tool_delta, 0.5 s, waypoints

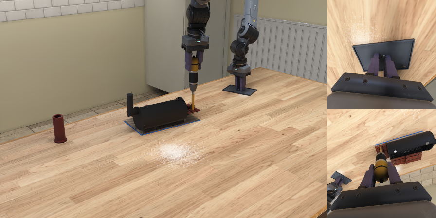R 114 413 1452, -5 99 10, -90 0 -43, 35. L 381 630 1812, 11 99 7, -62 1 78, 19. Base. Camera 647, 0 38 93, 100 1 0

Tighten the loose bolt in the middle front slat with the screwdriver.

R500500498500500500465 L500500500500500500500 B500500500
